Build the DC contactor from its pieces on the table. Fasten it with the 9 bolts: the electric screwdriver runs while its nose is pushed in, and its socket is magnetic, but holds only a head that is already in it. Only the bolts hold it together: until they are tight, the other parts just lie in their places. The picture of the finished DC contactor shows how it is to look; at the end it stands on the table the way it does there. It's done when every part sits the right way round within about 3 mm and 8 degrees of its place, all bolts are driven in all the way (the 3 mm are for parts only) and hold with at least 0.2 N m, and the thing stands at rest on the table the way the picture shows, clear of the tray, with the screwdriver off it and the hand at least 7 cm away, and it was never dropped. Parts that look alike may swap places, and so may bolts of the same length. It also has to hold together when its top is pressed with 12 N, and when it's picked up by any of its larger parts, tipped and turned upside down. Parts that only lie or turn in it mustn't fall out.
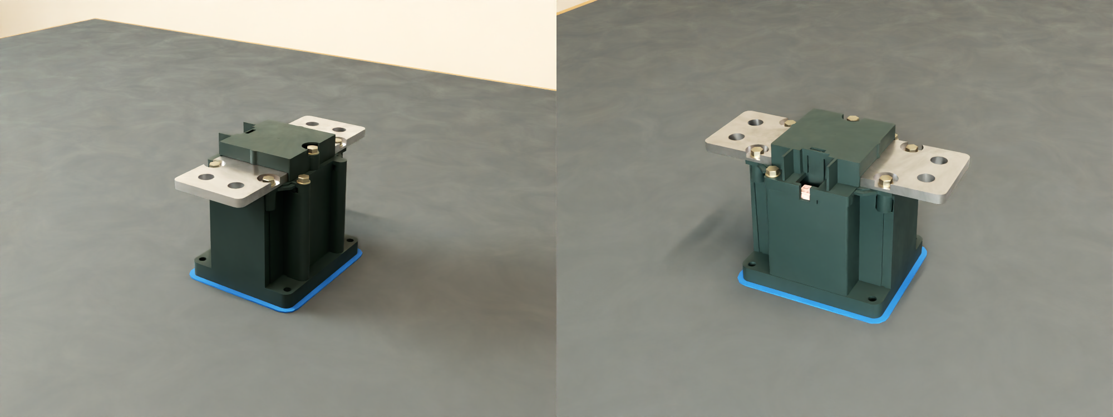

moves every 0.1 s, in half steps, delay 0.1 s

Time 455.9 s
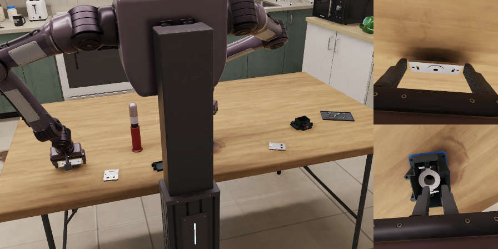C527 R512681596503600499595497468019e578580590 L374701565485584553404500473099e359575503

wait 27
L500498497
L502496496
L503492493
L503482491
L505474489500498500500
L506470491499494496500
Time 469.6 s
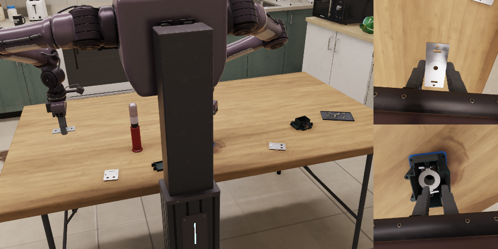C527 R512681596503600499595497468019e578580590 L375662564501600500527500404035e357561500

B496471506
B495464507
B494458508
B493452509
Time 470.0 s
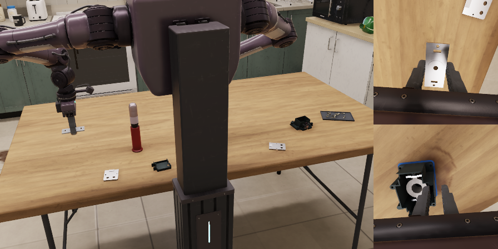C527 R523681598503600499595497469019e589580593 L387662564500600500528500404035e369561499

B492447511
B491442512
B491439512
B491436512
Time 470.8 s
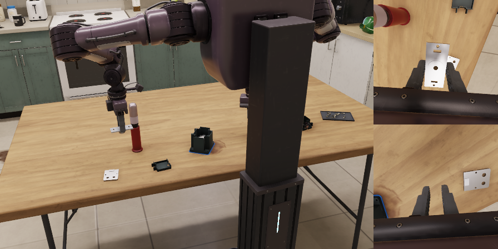C527 R569681608503600500597497476019e634580609 L435662564500600500535500406035e422561499

B491437513
B492442512
B492446510
B493450509
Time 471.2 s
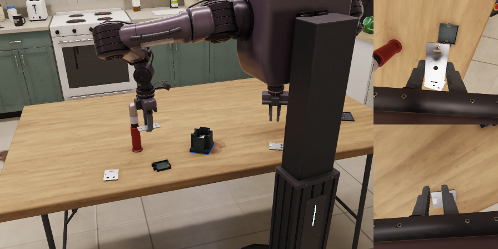C527 R593681615503600500598497480019e658580618 L461662566500600500539500408035e450561500

B493456509
B494463508
B495470506
B497477504
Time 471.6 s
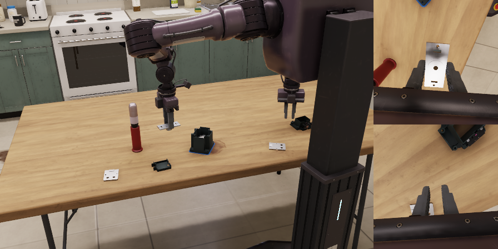C527 R610681621503600500598497483019e675580626 L479662568500600500541500409035e470561502

B498485503
B499492502
hold
hold
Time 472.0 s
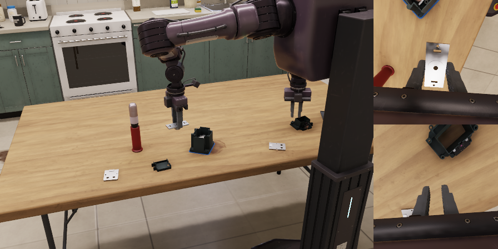C527 R616681623503600500599497484019e681580629 L486662569500600500542500409035e477561502

hold
hold
L504496499
hold
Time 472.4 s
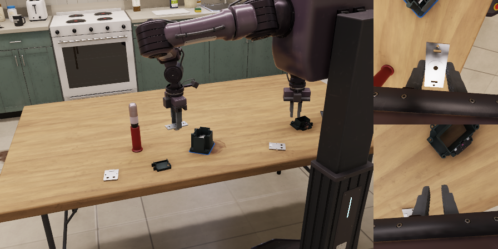C527 R615681623503600500599497484019e681580629 L485662569500600500542500409035e477561502

hold
hold
hold
hold
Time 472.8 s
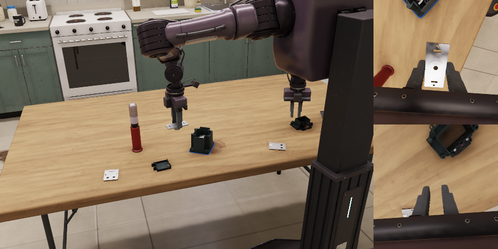C527 R615681623503600500599497484019e681580629 L485662569500600500542500409035e477560502

hold
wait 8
L504498499
L509500506500494500500
L516504516500486500500
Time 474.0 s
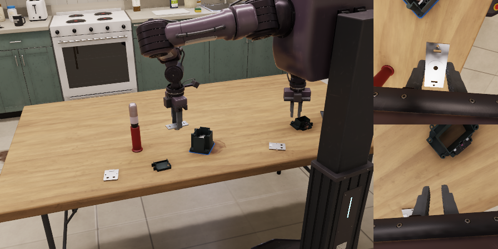C527 R615681623503600500599497484019e681580629 L485662569500600500543500410035e477561502

L528510529500474500500
L540516543501464502500
L553520563501452502500
L563524576500444500500
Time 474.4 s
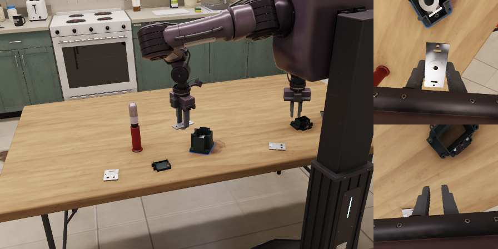C527 R615681623503600500599497484019e681580629 L492665577500600500563500422035e477564509

L563528576500442500500
L560530568500444500500
L549532553501454502500
L536534538501466502500
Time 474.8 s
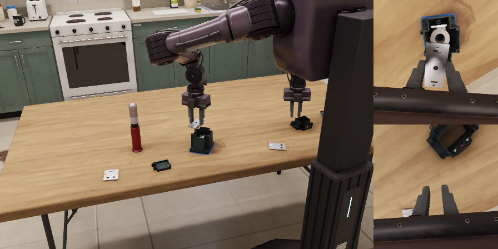C527 R615681623503600500599497484019e681580629 L506672593500600500589500455035e479574527

L522532521502478499500
L513526508502488499500e509512520
L506518501
L503510500
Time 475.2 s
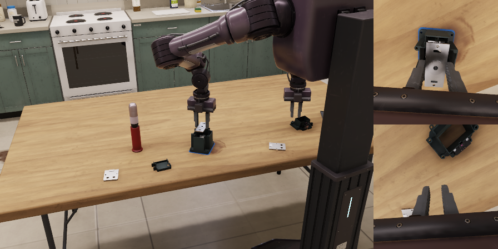C527 R615681623503600500599497484019e681580629 L510679597500600500595500469035e483579535

L503504498
hold
hold
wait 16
L499502498500498500500
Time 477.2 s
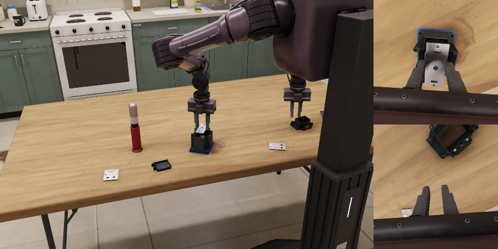C527 R615681623503600500599497484019e681580629 L510680597500600500595500469035e483580535

L498508497498498501500
L499510496
L500510497
L499508498
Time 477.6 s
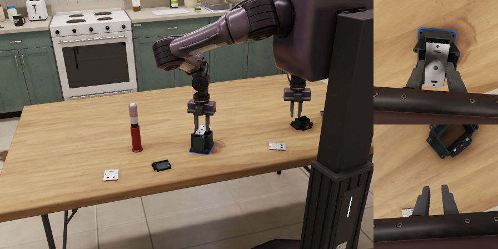C527 R615681623503600500599497484019e681580629 L510683597500600500595500470035e484581536

L499508498
L500508497
L502508496
L502508499
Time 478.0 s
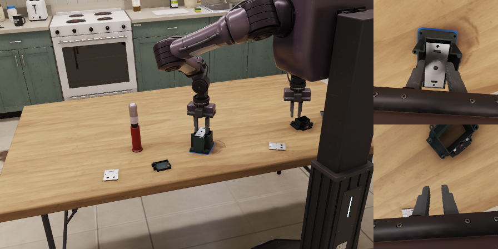C527 R615681623503600500599497484019e681580629 L510685597500600500595500470035e484582536

L502508499
L502508499
L500508497
L500508497
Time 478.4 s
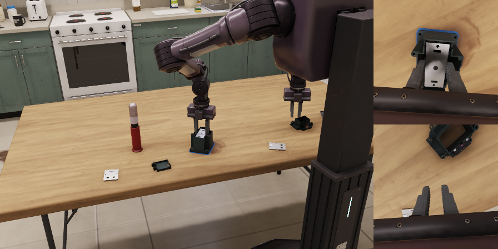C527 R615681623503600500599497484019e681580629 L510687597500600500595500469035e485583536

L500508497
L500504497
hold
hold
